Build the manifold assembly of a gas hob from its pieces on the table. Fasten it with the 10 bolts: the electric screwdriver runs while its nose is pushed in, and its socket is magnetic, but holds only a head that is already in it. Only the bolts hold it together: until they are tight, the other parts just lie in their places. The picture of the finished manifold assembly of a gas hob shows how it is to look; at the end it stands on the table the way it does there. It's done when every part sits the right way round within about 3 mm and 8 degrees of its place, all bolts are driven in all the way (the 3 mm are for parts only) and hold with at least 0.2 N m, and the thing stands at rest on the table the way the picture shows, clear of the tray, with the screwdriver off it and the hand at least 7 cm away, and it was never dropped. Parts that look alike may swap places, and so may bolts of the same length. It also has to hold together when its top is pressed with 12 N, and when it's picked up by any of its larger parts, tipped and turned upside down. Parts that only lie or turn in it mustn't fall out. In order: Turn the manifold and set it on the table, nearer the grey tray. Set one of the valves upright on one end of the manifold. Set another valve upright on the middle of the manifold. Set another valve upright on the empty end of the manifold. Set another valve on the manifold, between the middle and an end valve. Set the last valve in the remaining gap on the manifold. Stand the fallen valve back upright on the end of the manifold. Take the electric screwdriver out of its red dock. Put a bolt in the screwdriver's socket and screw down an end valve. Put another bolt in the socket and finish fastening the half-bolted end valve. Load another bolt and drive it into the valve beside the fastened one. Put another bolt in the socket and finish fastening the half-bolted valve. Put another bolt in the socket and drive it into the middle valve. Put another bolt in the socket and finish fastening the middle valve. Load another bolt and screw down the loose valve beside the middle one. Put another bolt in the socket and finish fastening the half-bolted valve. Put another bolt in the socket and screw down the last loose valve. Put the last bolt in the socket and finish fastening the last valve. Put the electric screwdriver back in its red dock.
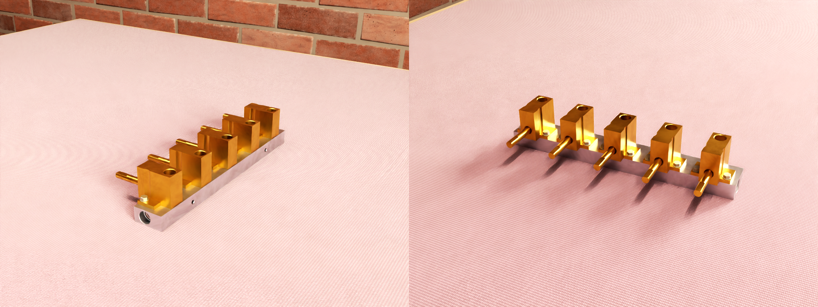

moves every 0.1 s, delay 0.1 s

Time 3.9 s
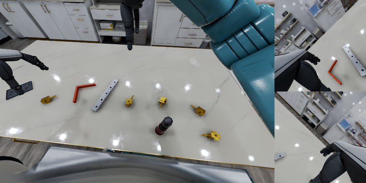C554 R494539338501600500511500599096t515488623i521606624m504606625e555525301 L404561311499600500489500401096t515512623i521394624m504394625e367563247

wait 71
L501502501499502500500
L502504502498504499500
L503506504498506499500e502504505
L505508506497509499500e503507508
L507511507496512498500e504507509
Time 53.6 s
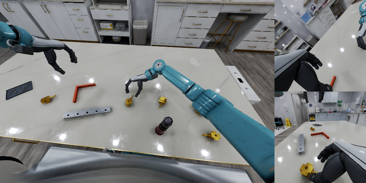C555 R491617331468575442412499547046t515517625i521577626m504577625e566576290 L423566335500600500472500404060t515491624i521416626m504415625e365538262

hold
hold
hold
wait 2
R499502498
R498504496
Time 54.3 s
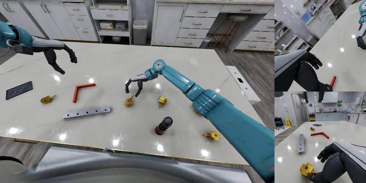C554 R490617331468575441412499547046t515517625i521577626m504577625e566576290 L423566335500600500472500404060t515491624i521416626m504415625e365538262

R496509492
R494514488
R493517487500501500500
R493517488
R494515491
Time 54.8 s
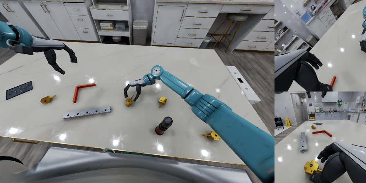C554 R487624326468575442412500548046t515517625i521577626m504577625e566581287 L423566335500600500472500404060t515491624i521416626m504415625e365538262

R495512493
R497508495
R499505496
hold
hold
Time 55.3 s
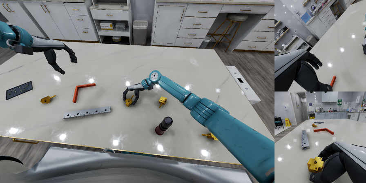C554 R486628323468575442412499548046t515517625i521577626m504577625e566583285 L423566335500600500472500404060t515491624i521416626m504415625e365538262

Rt500504500i500499500m500499500
Rt500509500i500495500m500495500
Rt500508500
Rt500506500i500494500m500495500
Rt500505500i500494500m500495500
Rt500501500i500494500m500495500
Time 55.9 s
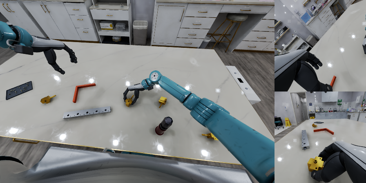C554 R486628323468575442412500548030t515525625i521570626m504571625e566583285 L423566335500600500472500404060t515491624i521416626m504415625e365538262

Rt500499500i500494500m500495500
Ri500499500m500495500
Rm500495500
Rm500495500
Rm500495500
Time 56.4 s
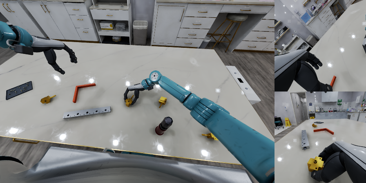C554 R486628323468575442412500548027t515524625i521568626m504563626e566583285 L423566335500600500472500404060t515491624i521416626m504415625e365538262

Rt500502500i500498500m500499500
Rt501509499i500494499m500498499
Rt501515497i500490498m500497498
Rt502517495i500488496m500495497
Rt502513496i500490497m500495498
R500499500t502513496i500492498m500493498
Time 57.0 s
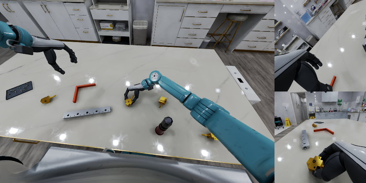C554 R486628323468575442412500548015t515530624i521561624m504560624e566583285 L423566335500600500472500404060t515491624i521416626m504415625e365538262

hold
hold
R500498500t501514496i500494498m501495498
R500495500
R500491501
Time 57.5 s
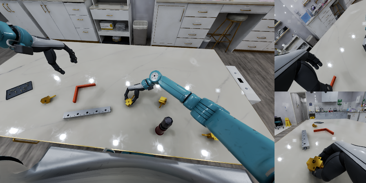C555 R486628323468575442412500548015t515530624i521561624m505559624e566583285 L423566335500600500472500404060t515491624i521416626m504415625e365538262

R500485500501499501500
R500483499502497502500t502514496
R500484498505495503500
R500488498508492505500
R500492496510490506500
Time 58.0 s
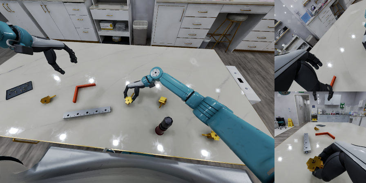C554 R486621323469577445409492541015t514530624i521561624m505559624e568582286 L423566335500600500472500404060t515491624i521416626m504415625e365538262

R500496494511488507500
R500497494512488508500
R499497494512488508500
R499496494512488507500t503515496
R499497494513487507500
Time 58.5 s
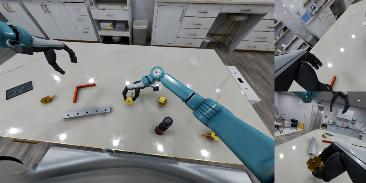C555 R486619320469584456405474517015t515530624i521561624m505559624e568584285 L423566335500600500472500404060t515491624i521416626m504415625e365538262

R500497494513487508500
R500497494512488508500e502500500
R500497494512488507500
R500497494513488507500
R499497494512488508500
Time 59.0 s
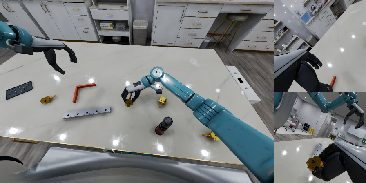C555 R486618317465589470409460487015t516530624i521561624m505559624e569584284 L423566335500600500472500404060t515491624i521416626m504415625e365538262

R500498494512488508500
R501498494513487507500
R501498494513487507500t501514495
R501498494512488507500
R500498494512488507500
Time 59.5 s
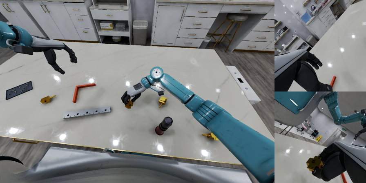C555 R486617315459589482421455458015t516530624i521561624m505559624e568585283 L423566335500600500472500404060t515491624i521416626m504415625e365538262

R501498494512488507500
R500498493512488508500
R500498494513488508500
R501497494513487507500
R501497495513487507500
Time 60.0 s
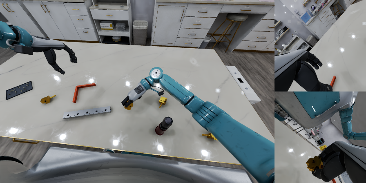C554 R485616312449586492440458432015t516530624i521561624m505559624e568586282 L423566335500600500472500404060t515491624i521416626m504415625e365538262

R501498495512488507500
R500498494512488507500
R501498494512488507500
R500498495513488508500
R500498496513488508500i499495499
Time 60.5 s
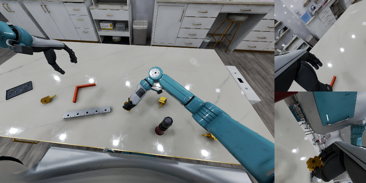C555 R485615309439579499462470412015t516530624i521561624m505559624e568586282 L423566335500600500472500404060t515491624i521416626m504415625e365538262

R500498495512487507500
R500499495512487507500
R501500495512488507500i500494498e503498501
R502503496511490506500t500514496
R502508496508492505500
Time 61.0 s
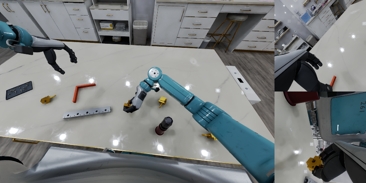C554 R485615307429571502485488402015t516531624i521561625m505559624e569586282 L423566335500600500472500404060t515491624i521416626m504415625e365538262

R500513497505495504500
R500515498503497502500
R500514500
R499510500
R499506501
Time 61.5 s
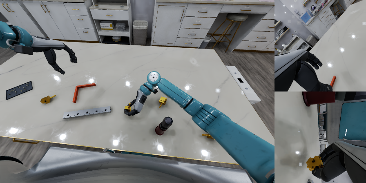C555 R485622306427568501491492401015t516531624i521561625m505559624e568588281 L423566335500600500472500404060t515491624i521416626m504415625e365538262

R500503500
hold
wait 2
Rt499514496
hold
hold
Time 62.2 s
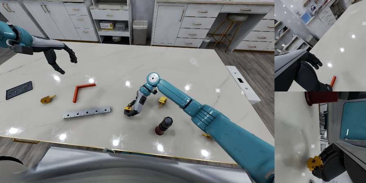C555 R485623306427568501491492401015t516531624i521561625m505559624e568588280 L423566335500600500472500404060t515491624i521416626m504415625e365538262

hold
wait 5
R500500500502501499500
R499501500503502499500
R499502499504502498500
R500503499505502498500
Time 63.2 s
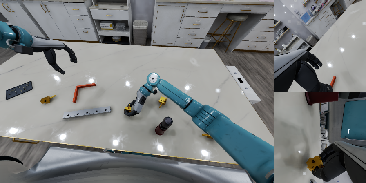C554 R484624307428569505489495401015t515531624i521561625m505559624e569589280 L423566335500600500472500404060t515491624i521416626m504415625e365538262

R499503499505503498500
R498503499504502498500
R499504500503501499500
R500504500
R500504500
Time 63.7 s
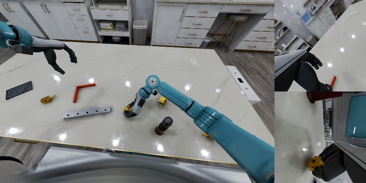C555 R484626307430571512486503401014t515531624i521561625m505559624e570590279 L423566335500600500472500404060t515491624i521416626m504415625e365538262

R500503500
hold
R500499500
R501499500t502513496
hold
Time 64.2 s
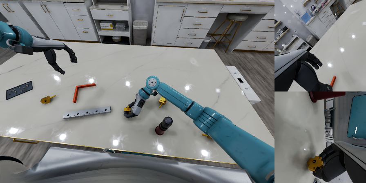C554 R484626307430571512486503401015t514531624i521561625m505560625e570590279 L423566335500600500472500404060t515491624i521416626m504415625e365538262

hold
R500500500
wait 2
Rt501511497i500496499m500495498
Rt501504499i500498499m500498499
Rt500499500i500501500m500501500
Rt500499500i500501500m500501500
Rt500498500i500502500m500502500
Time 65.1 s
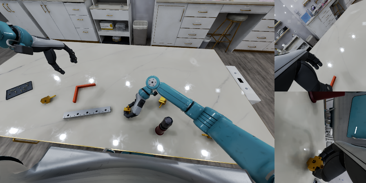C554 R484626307430571512486503401017t514529624i521562625m505561625e570590279 L423566335500600500472500404060t515491624i521416626m504415625e365538262

Rt500498500i500502500m500502500
Rt500495500i500505500m500506500
Rt501495500i500506500m500507500
Rt502495500i500506500
Rt501498500i500503500
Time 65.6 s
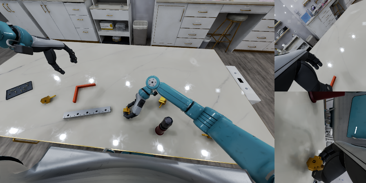C554 R484626307430571512486503401029t514524624i521569625m505568625e570590279 L423566335500600500472500404060t515491624i521416626m504415625e365538262

Rt500501500i500500501m499501500
hold
hold
Ri500499500
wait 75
L501501500t500496500i500502500m500504500
R500497499 L505503501500500499500t500490500i500508500m500510500
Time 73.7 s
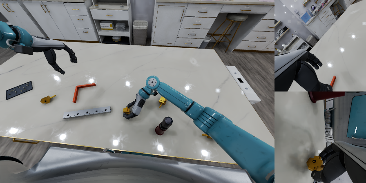C554 R484626307430571512486503401030t515524624i521569626m504569625e570590279 L423566335500600500472500404059t515490625i521416626m504416625e365538262

R501492499 L511506503499499497500t500490500i500510500m500511500
R502486500 L519510506499499495500i500503499m500502499
R504481500499502500500 L528514509499498492500t502479495i500512497m501506498
R509477501498505500500 L537519511498498490500t503466489i500521494m501511496
R515476501496509500500t500496500i500504499m500504500 L542522513498498489500t503467488i500523494m501514497
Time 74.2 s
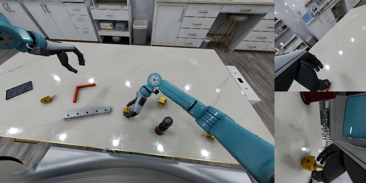C554 R486618306431571514483502402030t515524624i521569626m504569625e573588279 L436572338511599498475501403017t516464621i521434623m504430623e369543270

R522479501493515500500t500490500i500510499m500510500 L544522515498498489500t499516504i500492503m500497502
R527482500491520501500t500486500i500514500m500514500 L543521515498497489500
R530483500490524501500 L541522513498497489500
R532483500490525501500 L540524512499497488500i500496500
R534483501489526501500i500502500 L541524512499497488500
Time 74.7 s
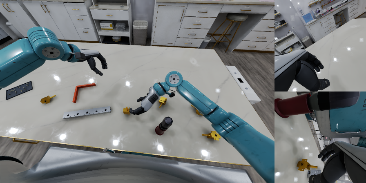C554 R500608307438574527448487415058t515511624i521583625m504584625e590589269 L459584345531595495479501402037t515479624i521427626m504427625e379556283

R535484502489526501500 L542524514498498489500e523523518
R536484503489526501500 L542524513498498489500
R535484504489526501500 L542524512498497489500
R533483504489526501500 L542524511499497489500
R533483503489526501500 L542524512499497488500
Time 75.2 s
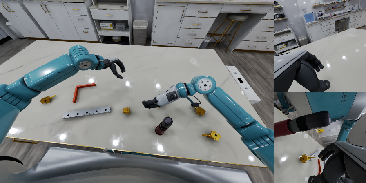C554 R519600309453580538416473453059t515510624i521584625m504584625e607585255 L482596351550586493484501401038t515480625i521427625m504427625e393569291

R534482503489526501500e530479474 L541524512498497488500
R535481503490526501500 L539524511498497489500
R536483503490526501500 L534521509499498491500
R536486503489526501500 L527517507500498492500
R535485503489526501500 L517511505500498494500
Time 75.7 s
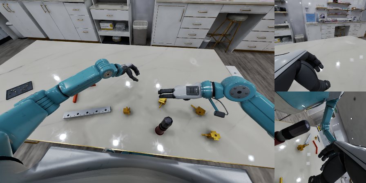C554 R539591310471587540406467503059t515510624i521584625m504584625e622573241 L502607357565575492488500401038t515480625i521427625m504427625e407580293

R533483502489526501500 L510507503
R533482503489526501500
R534482504489526501500
R534482505489526501500
R534482506489527501500
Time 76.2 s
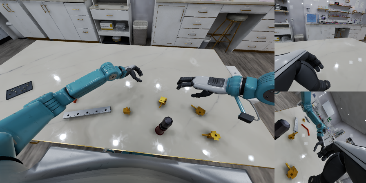C554 R558582312487594532420471552059t515510624i521584625m504584625e630556232 L504609357567574493489500401038t515480625i521427625m504427625e410582293

R533483506489527501500
R533483506489526501500
R534483506489526500500
R534484506489527500500
R534484505489527500500
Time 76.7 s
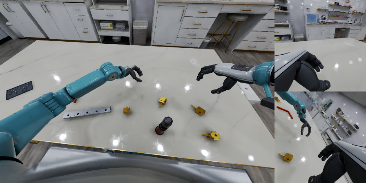C554 R576573314498599516455485588059t515510624i521584625m504584625e632546230 L504609357567574493489500401038t515480625i521427625m504427625e410582293

R533485505490525501500
R531487505491522501500
R526489504492519500500
R519493503494513499500
R511496501497507499500
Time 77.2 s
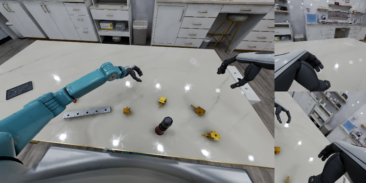C555 R591567315500600501491499600059t515510624i521584625m504584625e631548236 L504609357567574493489500401038t515480625i521427625m504427625e410582293

R505499500499503500500
hold
R500500500
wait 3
B499501500
B491504500
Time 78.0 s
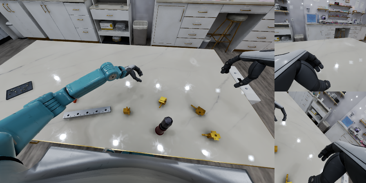C554 R592567315500600500493500600059t515510624i521584625m504584625e631548236 L504609357567574493489500401038t515480625i521427625m504427625e410582293

B477511500
L500498498500500499500 B463517501
B455521501
B453521500
B459519500
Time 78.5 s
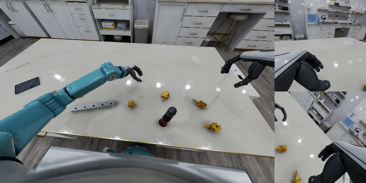C554 R592567316500600500493500600059t515510624i521584625m504584625e630548234 L505609357568573493489500401038t515480625i521427625m504427625e409582291

B470514500
B485507500
B492505500
B486510500
B472518500
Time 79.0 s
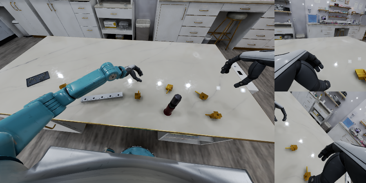C555 R592567315500600500493500600059t515510624i521584625m504584625e630547234 L504609357568573493489500401038t515480625i521427625m504427625e408582291

L497498497 B461525499
B457528499
B460526499
B469520500
B483511500
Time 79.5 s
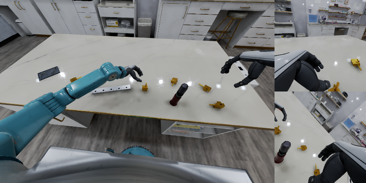C554 R592567316500600500493500600059t515510624i521584625m504584625e631548235 L505609357568573493489500401038t515480625i521427625m504427625e409582292

hold
hold
hold
hold
hold
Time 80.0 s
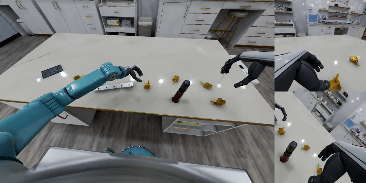C555 R592567315500600500493500600059t515510624i521584625m504584625e631547236 L505609357568573493489500401038t515480625i521427625m504427625e410582293

hold
L500500500
hold
hold
hold
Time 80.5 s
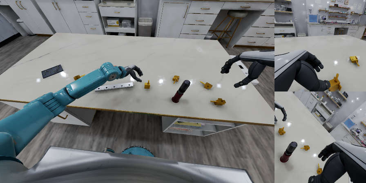C554 R592567315500600500493500600059t515510624i521584625m504584625e631548236 L505609357568573493489500401038t515480625i521427625m504427625e410582293

hold
L500501500
L500505500
L501509499
L500514499
L499516499
L500514500
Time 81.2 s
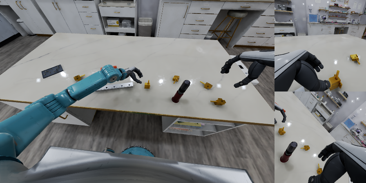C554 R592567315500600500493500600059t515510624i521584625m504584625e631548236 L504614357568573492489500401038t515480625i521427625m504427625e410584292

L501510500
L501506500
hold
hold
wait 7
L502502500
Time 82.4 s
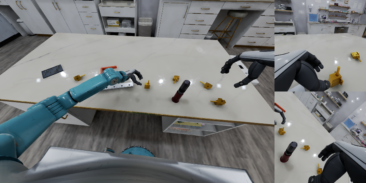C554 R592567315500600500493500600059t515510624i521584625m504584625e631548236 L505617357568573493489500401038t515480625i521427625m504427625e411585291

L504504499
L509509497500499500500
L514514496500498501500
L517517497
L516517498500498500500
